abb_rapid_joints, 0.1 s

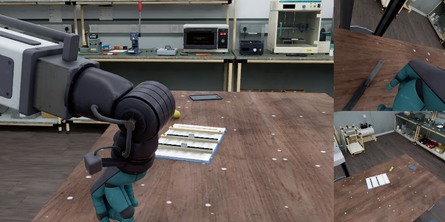R joints 15 78 37 11 -99 -153, 481 -98 814, 17 -16 -97, -72 65 -23, 16, tips 15 23 122, 15 71 123, 7 36 87, -8 31 79, -18 32 71. Torso joints 645. Base. Camera 616 -611 1165, -10 96 -26, 99 10 0
MoveAbsJ [14.7,77.7,36.8,10.7,-98.9,-152.9], vmax, fine, tool0;
g_MoveTo 15.6;
Set_thumb [15.2,23.2,121.7];
Set_index [15.2,71.2,123.0];
Set_middle [6.6,36.4,87.1];
Set_ring [-8.4,31.2,78.6];
Set_little [-18.2,31.9,70.7];
Set_torso [645.0];
Set_base [0.0,0.0,0.0];

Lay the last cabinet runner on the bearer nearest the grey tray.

MoveAbsJ [16.4,76.7,42.7,11.6,-101.2,-154.5], vmax, fine, tool0;
g_MoveTo 15.3;
Set_thumb [15.1,23.1,121.7];
Set_index [15.5,71.1,123.0];
Set_middle [6.6,35.9,87.4];
Set_ring [-8.5,30.8,78.1];
Set_little [-17.9,32.2,71.3];
Set_base [0.2,-0.3,0.0];
